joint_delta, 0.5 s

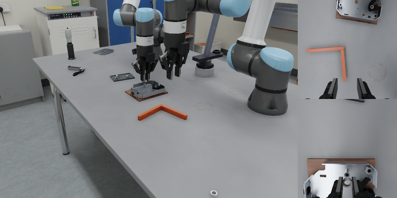R joints 38 15 118 133 90 127, 374 -9 69, 1 0 -100, -100 -1 -1, 15. L joints 5 -11 126 112 87 -77, 410 243 172, -5 -5 -100, -99 -14 6, 34. Camera 982 944 498, -50 -75 -44, -83 55 -1

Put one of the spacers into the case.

R500500500500500500491 L516488517531530514498
